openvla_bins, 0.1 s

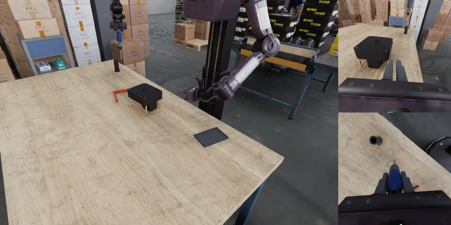R -372 -551 1430, -5 82 57, 98 14 -11, 30. L 58 -124 1075, -74 -18 65, 66 -41 63, 7. Base. Camera 1394, 1 -83 -55

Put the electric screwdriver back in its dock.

117 119 141 127 133 130 0 128 128 128 128 128 128 20 128 128 128
